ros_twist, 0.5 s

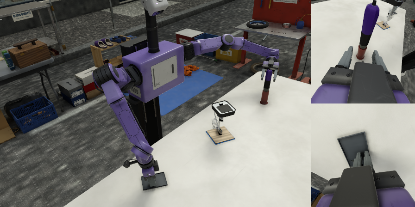R 461 -427 783, 6 9 -99, 82 -57 0, 11. L 475 572 904, 36 -84 -41, -92 -40 0, 60. Base. Camera 1079 -856 1700, -65 52 -55, 67 74 -9

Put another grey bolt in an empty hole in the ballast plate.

right_twist: {linear: {x: 0.000, y: -0.001, z: -0.012}, angular: {x: 0.00, y: 0.00, z: 0.00}}
right_gripper: {position: 0.011}
left_twist: {linear: {x: 0.000, y: 0.000, z: 0.000}, angular: {x: 0.00, y: 0.00, z: 0.00}}
left_gripper: {position: 0.060}
cmd_vel: {linear: {x: 0.000, y: 0.000}, angular: {z: 0.000}}
